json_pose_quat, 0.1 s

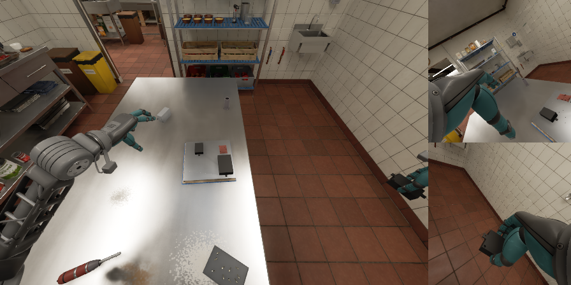R 406 -619 1038, 0 0 -100, 48 -88 0, 42, tips 15 16 124, 24 73 125, 6 73 125, -10 43 56. L 568 242 1104, 48 -17 -86, -81 29 -51, 96, tips 15 12 123, 23 -105 124, 6 -107 125, -10 -40 66. Base. Head 0 52. Camera 235 0 1482, 61 0 -79, 0 -100 0
{"right": {"position": [0.406, -0.619, 1.038], "rotation": [0.001, 0.968, 0.249, -0.002], "gripper": 0.042, "thumb": [0.015, 0.016, 0.124], "index": [0.024, 0.073, 0.125], "middle": [0.006, 0.073, 0.125], "ring": [-0.010, 0.043, 0.056]}, "left": {"position": [0.568, 0.242, 1.104], "rotation": [0.150, -0.556, 0.789, -0.215], "gripper": 0.096, "thumb": [0.015, 0.012, 0.123], "index": [0.023, -0.105, 0.124], "middle": [0.006, -0.107, 0.125], "ring": [-0.010, -0.040, 0.066]}, "base": [0.000, 0.000, 0.000], "head": [0.000, 0.915]}

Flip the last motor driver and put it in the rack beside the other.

{"right": {"position": [0.406, -0.615, 1.038], "rotation": [-0.003, 0.968, 0.251, 0.001], "gripper": 0.027, "thumb": [0.017, 0.044, 0.118], "index": [0.023, 0.060, 0.122], "middle": [0.006, 0.060, 0.120]}, "left": {"position": [0.567, 0.242, 1.105], "rotation": [0.149, -0.552, 0.790, -0.219], "thumb": [0.016, 0.012, 0.123], "index": [0.023, -0.106, 0.124]}}
